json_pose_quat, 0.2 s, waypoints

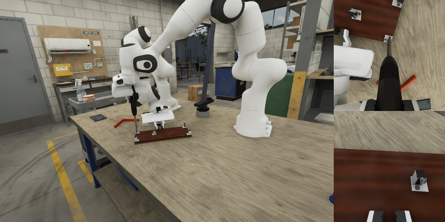R 385 -33 790, 42 72 -55, 87 -50 0, 14. L 509 -94 977, -9 -24 -97, 94 -35 0, 28. Camera 923 667 1168, -62 -72 -30, -74 67 -7
{"right": {"position": [0.385, -0.033, 0.790], "rotation": [0.236, -0.762, -0.442, -0.410], "gripper": 0.014}, "left": {"position": [0.509, -0.094, 0.977], "rotation": [0.075, 0.813, 0.567, -0.105], "gripper": 0.028}}

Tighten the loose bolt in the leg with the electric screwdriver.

{"right": {"position": [0.384, -0.034, 0.785], "rotation": [0.234, -0.764, -0.442, -0.407]}, "left": {"position": [0.511, -0.093, 0.977], "rotation": [0.076, 0.813, 0.567, -0.105], "gripper": 0.000}}
